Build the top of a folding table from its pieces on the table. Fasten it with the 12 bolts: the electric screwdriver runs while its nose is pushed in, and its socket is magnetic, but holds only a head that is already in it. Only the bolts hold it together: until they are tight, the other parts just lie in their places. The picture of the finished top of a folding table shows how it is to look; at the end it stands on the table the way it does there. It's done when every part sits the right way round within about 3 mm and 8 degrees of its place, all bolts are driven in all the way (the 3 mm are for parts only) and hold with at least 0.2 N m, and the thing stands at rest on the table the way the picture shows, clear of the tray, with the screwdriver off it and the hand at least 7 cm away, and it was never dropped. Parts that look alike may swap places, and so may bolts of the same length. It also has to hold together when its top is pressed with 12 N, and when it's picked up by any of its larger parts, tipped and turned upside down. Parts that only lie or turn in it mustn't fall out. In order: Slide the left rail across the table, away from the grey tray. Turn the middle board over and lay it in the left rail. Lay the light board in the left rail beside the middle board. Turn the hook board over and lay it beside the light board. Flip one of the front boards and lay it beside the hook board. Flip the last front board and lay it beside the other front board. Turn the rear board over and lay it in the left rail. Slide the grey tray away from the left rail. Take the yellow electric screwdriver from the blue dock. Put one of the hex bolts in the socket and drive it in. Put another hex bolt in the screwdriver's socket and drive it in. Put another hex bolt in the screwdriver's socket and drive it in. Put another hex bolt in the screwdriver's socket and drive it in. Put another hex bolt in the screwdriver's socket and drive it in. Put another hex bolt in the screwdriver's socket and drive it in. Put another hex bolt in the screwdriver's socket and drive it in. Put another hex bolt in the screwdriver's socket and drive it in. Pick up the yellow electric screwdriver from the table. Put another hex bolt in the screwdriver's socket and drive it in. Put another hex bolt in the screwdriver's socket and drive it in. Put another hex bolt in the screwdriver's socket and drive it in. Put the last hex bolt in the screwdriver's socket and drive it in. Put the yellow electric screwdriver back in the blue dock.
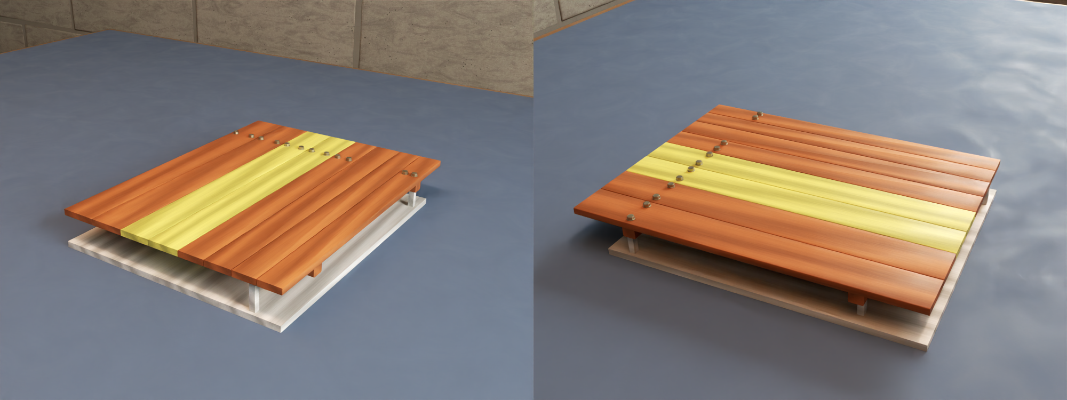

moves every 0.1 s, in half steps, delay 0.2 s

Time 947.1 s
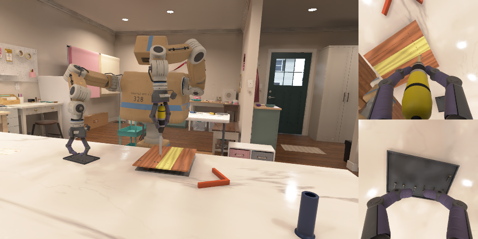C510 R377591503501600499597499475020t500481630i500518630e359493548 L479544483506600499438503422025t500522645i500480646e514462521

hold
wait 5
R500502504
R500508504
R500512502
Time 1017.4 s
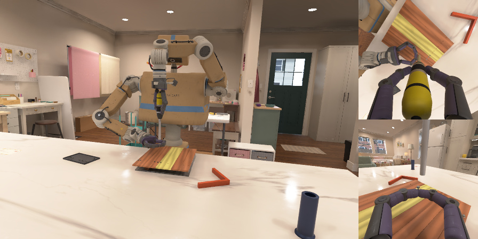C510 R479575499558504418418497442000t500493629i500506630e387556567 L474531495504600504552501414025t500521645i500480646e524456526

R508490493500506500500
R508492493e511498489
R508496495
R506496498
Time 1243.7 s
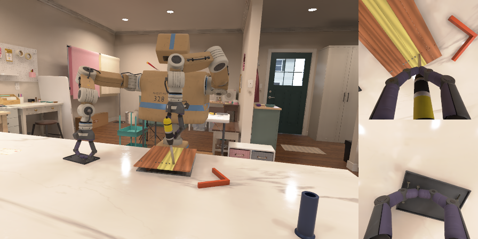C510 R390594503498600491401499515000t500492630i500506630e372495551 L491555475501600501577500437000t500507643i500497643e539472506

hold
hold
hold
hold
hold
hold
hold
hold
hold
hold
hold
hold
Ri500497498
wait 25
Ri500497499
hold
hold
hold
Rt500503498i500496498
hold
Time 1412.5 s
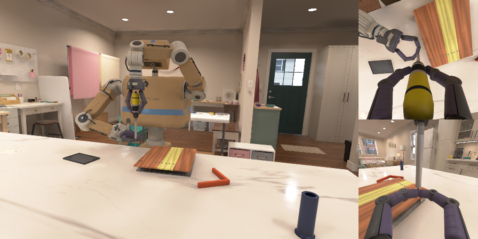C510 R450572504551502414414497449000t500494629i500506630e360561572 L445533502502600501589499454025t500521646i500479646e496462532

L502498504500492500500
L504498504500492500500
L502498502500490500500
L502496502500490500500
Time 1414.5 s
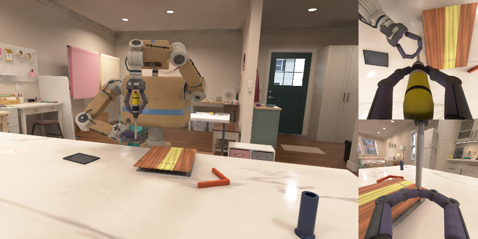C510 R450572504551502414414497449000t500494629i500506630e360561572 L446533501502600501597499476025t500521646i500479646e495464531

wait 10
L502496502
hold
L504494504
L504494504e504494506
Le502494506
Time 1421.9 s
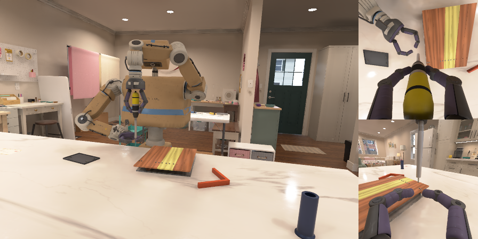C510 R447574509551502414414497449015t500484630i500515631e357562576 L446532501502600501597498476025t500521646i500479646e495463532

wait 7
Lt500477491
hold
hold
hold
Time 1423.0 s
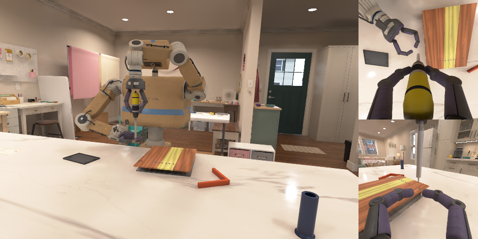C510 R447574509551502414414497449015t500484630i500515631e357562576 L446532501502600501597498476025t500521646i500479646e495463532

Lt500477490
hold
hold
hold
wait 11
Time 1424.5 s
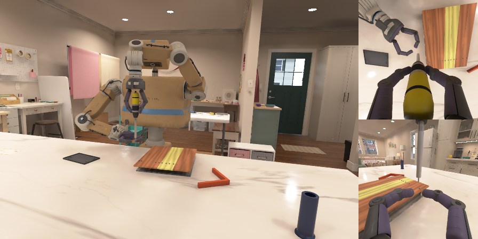C510 R447574509551502414414497449015t500484630i500515631e357562576 L446532501502600501597498476025t500521646i500479646e495463532

hold
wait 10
R500498502t500498500i500503500
R494498502494496506500 L510498499
R484500503489490515500i500502500 L518500495
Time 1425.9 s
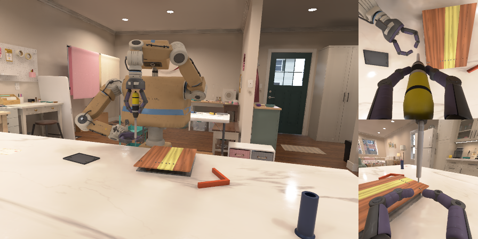C510 R447574509551502414414497449015t500484630i500515631e357562576 L446532501502600501597498476025t500521646i500479646e495463532

R468500502480478530500 L527502488498502500500e527492492
R452500500471468544500 L539506483e537488491
R438502501462458557500 L550508476500502500500e543488487
R428504499457450565500 L558510470
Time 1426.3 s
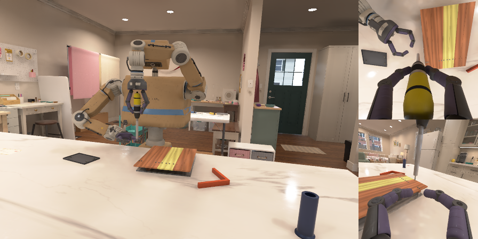C510 R443575509557501418419483443019t500482630i500518631e351557576 L449533500502600501597498475025t500521646i500479646e499462531

R420504500457446569500e434374497 L562510467500504500500
R416504500457444573500 L566510467
R416502500457444573500e466396505 L566510467500504500500
R414500500460444575500e478410506 L564510467
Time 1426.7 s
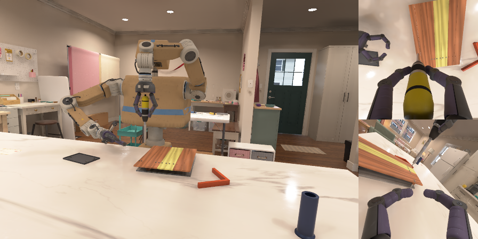C510 R427576509579511439459436435020t500482630i500518631e334534575 L460536493502600501596498474025t500521646i500479646e509461527

R414500500466444577500 L562510469500502500500
R412500501470444578500e505414484 L560510469500502500500
R410500501476446578500 L560508467500504500500e527502490
R406502503480446582500e529418464 L560510467
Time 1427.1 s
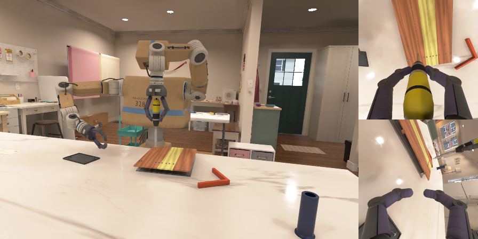C510 R408578508584542465524414456020t500482630i500518631e329513576 L473539486502600501596499471025t500521646i500479646e519462524

R410502501486450581500e541432455 L556506470498502500500e525506486
R410514505496454583500e552446446 L554512474498502498500
R416524502504462580500e563458437 L545506479
R426530502508468574500e569476431 L537500481500502500500
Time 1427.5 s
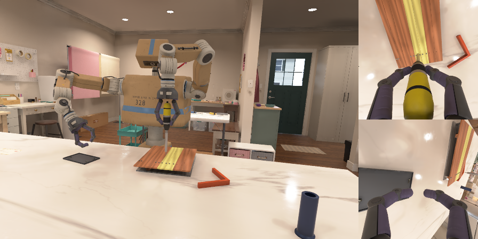C510 R387579508559579483579439489020t500482630i500518631e333497571 L485541479501600501595499469025t500521646i500479646e526463521

R444540502508478560500e563502435 L527502488500502500500
R462542501509486545500e556520444 L519502493
R480532503506492530500 L514502495
R492520503503496518500 L512498497
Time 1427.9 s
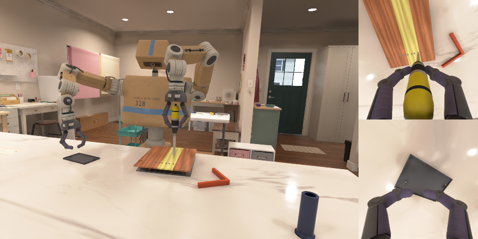C510 R370585508516599495599485508020t500482630i500518631e344492560 L493543474502600501595499468025t500521646i500479646e530464520

R498508502 L508496499
hold
hold
hold
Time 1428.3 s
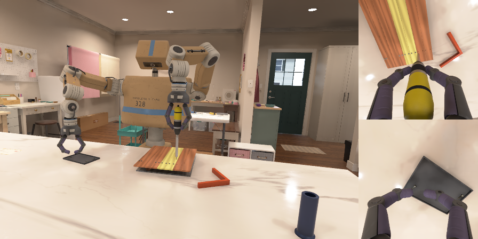C510 R367591508502600499599499511020t500482630i500518631e350494555 L495544473502600501595498468025t500521646i500479646e531465520

hold
hold
hold
hold
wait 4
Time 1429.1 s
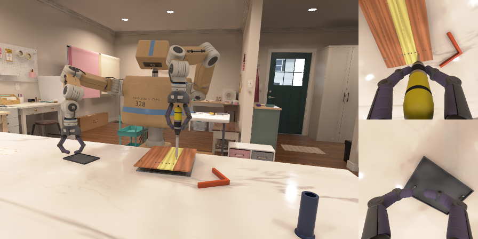C510 R367591508501600499599499511020t500482630i500518631e350495555 L495544473502600500595498468025t500521646i500479646e531465520

hold
hold
hold
hold
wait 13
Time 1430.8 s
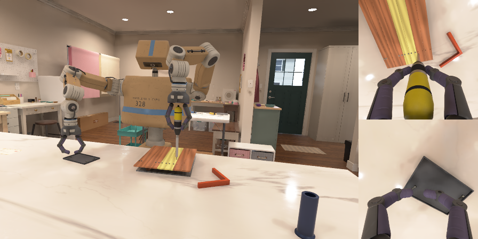C510 R367591508501600499599499511020t500482630i500518631e350495555 L495544473502600500595498468025t500521646i500479646e531465520

hold
hold
hold
hold
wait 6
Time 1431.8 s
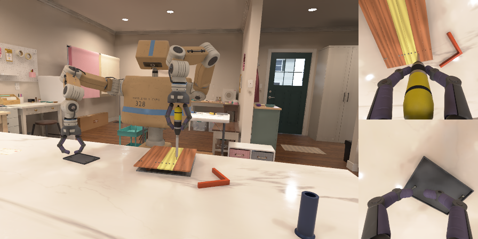C510 R367591508501600499599499511020t500482630i500518631e350495555 L495544473502600500595498468025t500521646i500479646e531465520

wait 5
R500500504
R500506504
R500512504
R500514502
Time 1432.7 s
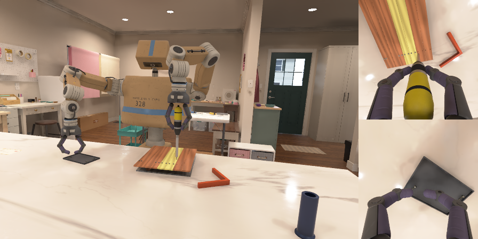C510 R367591508501600499599499511020t500482630i500518631e350495555 L496544473502600500595498468025t500521646i500479646e531465520

R500512502500500502500
R502508504
R504502504
R506498504
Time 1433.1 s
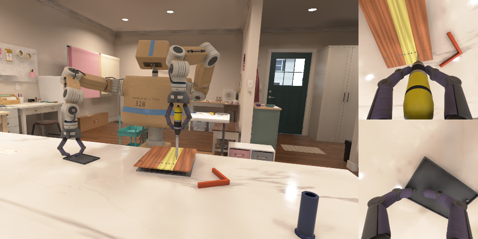C510 R367594508501600499599499511020t500482630i500518631e350497554 L495544473502600500595498468025t500521646i500479646e531465520

R508496503
R512496503
R514498503 Li500533484
R514498503
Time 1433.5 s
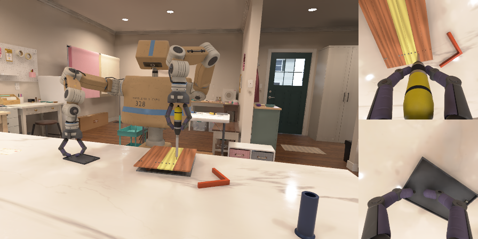C510 R368595508500600499599500511020t500482630i500518631e350497554 L495544473502600500595498468025t500521646i500479646e531465520

R514498503
R512496503
R512496503
R510496501
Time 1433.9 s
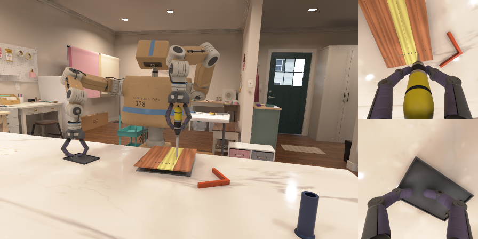C510 R371595508500600499599500511020t500482630i500518631e352497553 L496544473502600500595498468025t500521646i500479646e531465520

R506494502
R502490504
R500484504500508500500t500506500i500495500
R498482500502526500500
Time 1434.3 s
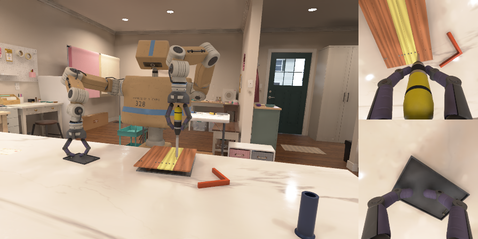C510 R373594508500600499599500511020t500482630i500518631e352497552 L496544473502600500595498468025t500521646i500479646e531465520

R494484498504552498500i500495500
R490490501506578498500t500500499i500498499
R486494501508596497500t500501498i500496497
R486496499508602495500t500502498i500495497
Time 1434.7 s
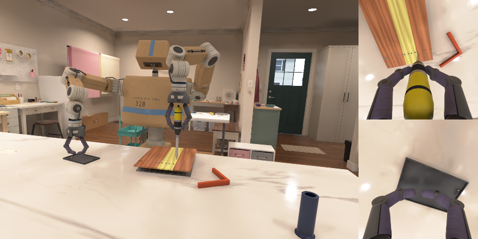C510 R372592508501600501599499484009t500487630i500513631e352497553 L496544473502600500595498468025t500521646i500479646e531465520

R488496499506598496500
R488496501506592496500e490514505
R490496501504574496500t500502500i500498500
R494496500502546496500
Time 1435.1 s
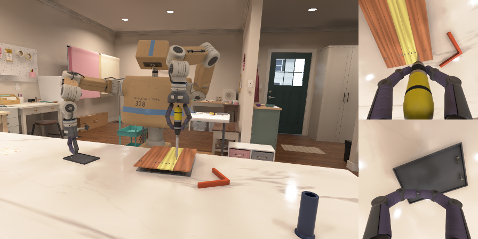C510 R368591510506600504563499422003t500489628i500509628e350501554 L495544473502600500595498468025t500521646i500479646e531465520

R496496502500522498500
Rt500498502i500503503
hold
R502496502500500500500i500503502
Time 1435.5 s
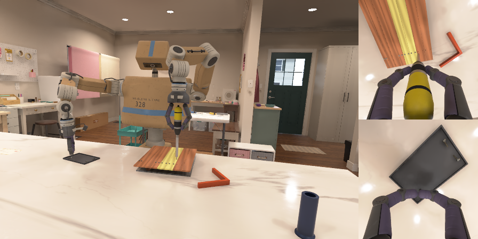C510 R367591510509600503537499407000t500491628i500507628e347503555 L495544473502600500595498468025t500521646i500479646e531466520

hold
hold
hold
hold
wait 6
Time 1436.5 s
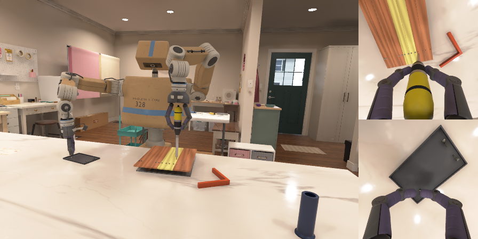C510 R367591510509600503537499407006t500488630i500511631e347503555 L495544473502600500595498468025t500521646i500479646e531466520

hold
hold
hold
hold
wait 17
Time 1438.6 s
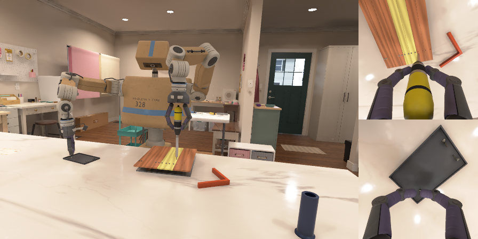C510 R367591510509600503537499407006t500488630i500511631e347503555 L495544473502600500595498468025t500521646i500479646e531466520

hold
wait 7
R502498504500498500500t500496500i500505500
R512498503500490502500t500493500i500507500
R528496502498478502500
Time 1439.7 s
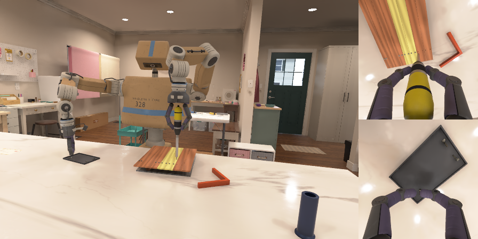C510 R367591510509600503537499407006t500488630i500511631e347503555 L495544473502600500595498468025t500521646i500479646e531466520

R552496500496458504500i500504500
R572498499494440506500
R584498498495430508500
R584496498492430507500
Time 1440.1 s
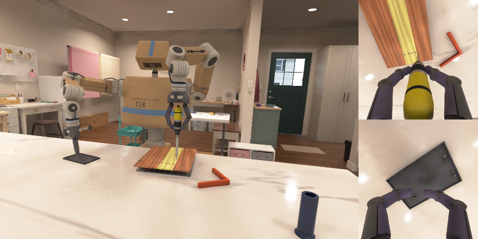C510 R375591509506600503558499418019t500482630i500517631e350502553 L495544473502600500595498468025t500521646i500479646e531466520

R574496498492438505500
R552498500494454504500
R528498500498476502500
hold
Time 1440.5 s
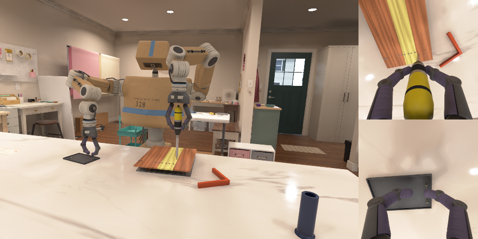C510 R391591507501600499589499454020t500481630i500518631e361500547 L496544473502600500595498468025t500521646i500479646e531466520

hold
hold
hold
hold
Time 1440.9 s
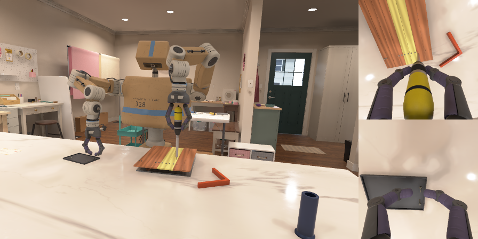C510 R394591507500600499592500460020t500481630i500518631e364500546 L496544473502600500595498468025t500521646i500479646e531466520

hold
hold
hold
hold
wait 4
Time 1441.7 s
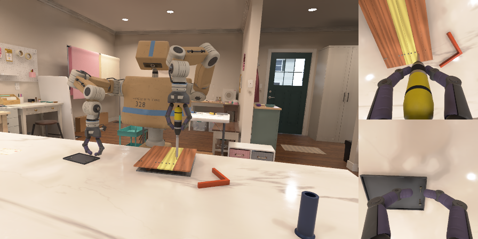C510 R393591507500600499591500460020t500481630i500518631e364500546 L496544473502600500595498468025t500521646i500479646e531466520

hold
hold
hold
hold
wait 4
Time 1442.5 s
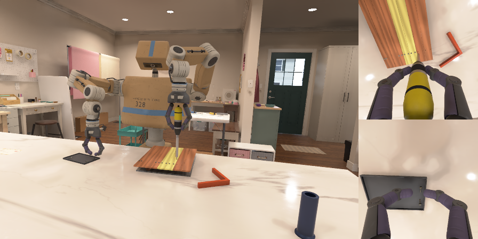C510 R393591507500600499591500460020t500481630i500518631e364500546 L496544473502600500595498468025t500521646i500479646e531466520

hold
hold
hold
hold
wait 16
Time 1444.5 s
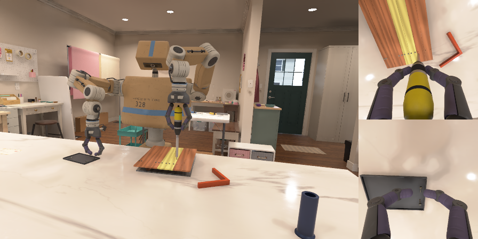C510 R393591507500600499591500460020t500481630i500518631e364500546 L496544473502600500595498468025t500521646i500479646e531466520

R500502504
R498506504e504500498
R498512502
R498514502498500500500
R498514502
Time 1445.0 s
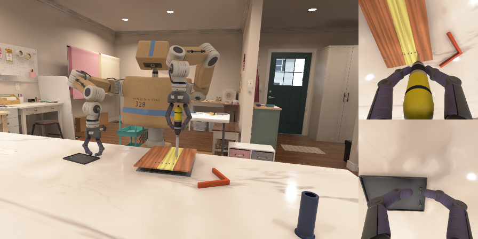C510 R393592507500600499592499460020t500481630i500518631e364500546 L496544473502600500595498468025t500521646i500479646e531466520

R498506502
R496502504
R494498506
R490498507
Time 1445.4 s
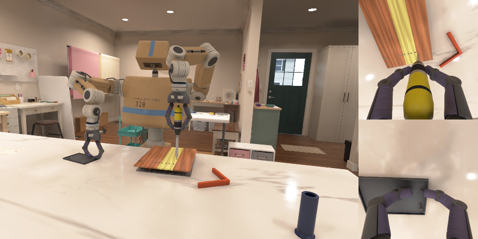C510 R393595507500600498592499460020t500481630i500518631e364501545 L496544473502600501595498468025t500521646i500479646e531466520

R490498507
R489498509
R487496509
R487496509
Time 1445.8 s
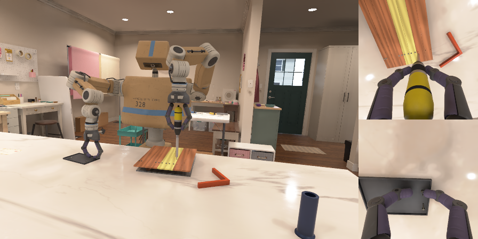C510 R392595507500600498591499460020t500481630i500518631e363501546 L496544473502600500595498468025t500521646i500479646e531466520

R489498509
R490498507
R492496507
R494492504
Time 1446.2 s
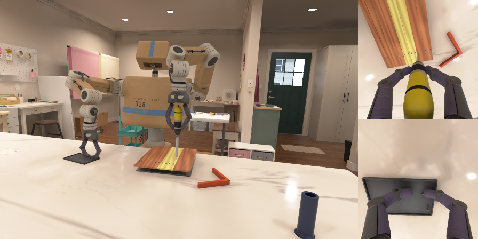C510 R389595509500600498592499460020t500481630i500518631e360501547 L496544473502600500595498468025t500521646i500479646e531466520

R498488502t500503500i500498500
R502484502502486500500t500506500i500495500
R504482500504468498500
R508484495506442498500t500504500i500495500
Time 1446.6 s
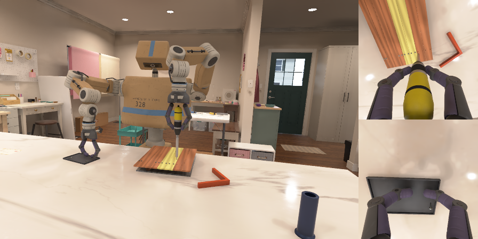C510 R388594509500600498591499460019t500482630i500518631e359501548 L496544473502600500595498468025t500521646i500479646e531466520

R511490491508418499500t500499499i500498499
R513492489510406501500t500501498i500495497e559482480
R513494489510408501500t500502498i500495497
R508494493508428501500
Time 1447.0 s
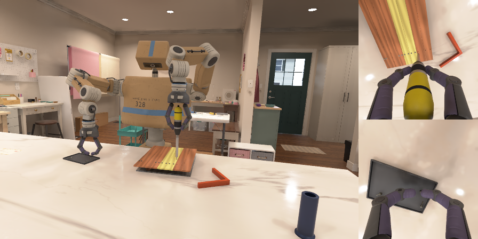C510 R390592507501600503600499499009t500487630i500512630e363498546 L496544473502600500595498468025t500521646i500479646e531466520

R506494498504454502500t500502500i500498500
R502498502502478502500t500502500i500498500
R500498502500492500500t500499502i500503503
hold
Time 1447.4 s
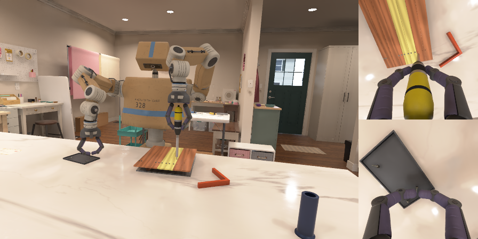C510 R393591505497600508588499547003t500489628i500508628e373495544 L496544472502600500595498468025t500521646i500479646e530466521

hold
hold
hold
hold
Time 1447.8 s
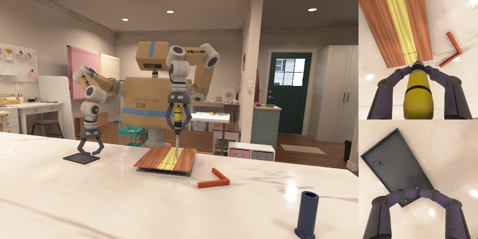C510 R393591505496600509585498553005t500488630i500510630e373495544 L496544473502600500595498468025t500521646i500479646e530466521

hold
hold
hold
hold
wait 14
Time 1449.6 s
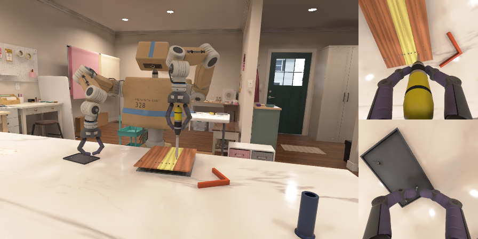C510 R393591505496600509585498553006t500488630i500511631e373495544 L496544473502600500595498468025t500521646i500479646e530466521

Lt500476489
hold
hold
hold
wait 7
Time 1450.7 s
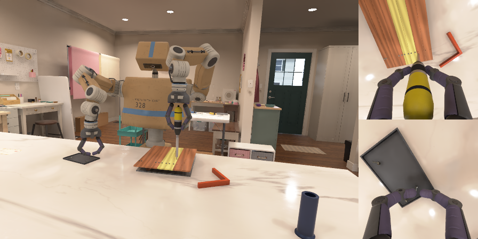C510 R393591505496600509585498553006t500488630i500511631e373495544 L496544473502600500595498468025t500521646i500479646e530466521

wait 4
R498498502
R500506496500492500500
R501514492500484502500
R501518492498486502500e515526491
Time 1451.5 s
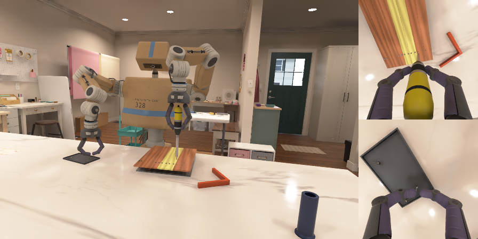C510 R393591504496600509585499553006t500488630i500511631e373495544 L496544473502600500595498468025t500521646i500479646e530466521

R500516496
R500514500500498500500
R500508502500498500500
R500504504
